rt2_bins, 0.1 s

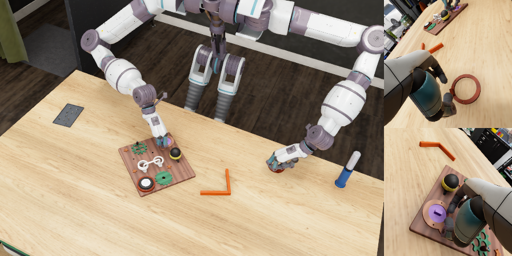R 498 -38 779, -4 1 -100, 65 76 -1, 2, tips 25 42 133, 27 75 135, 9 56 79. L 391 519 792, 0 0 -100, -55 84 0, 14, tips 24 -34 133, 26 -83 135, 9 -54 92. Base. Camera 1550 543 2149, -64 -26 -72, -43 90 5

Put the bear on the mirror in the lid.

0 128 128 128 128 128 129 255 128 128 128 128 128 128 128 128 128 128 128 128 128 128 128 225 128 128 128 128 128 128 128 128 128 128 128 128
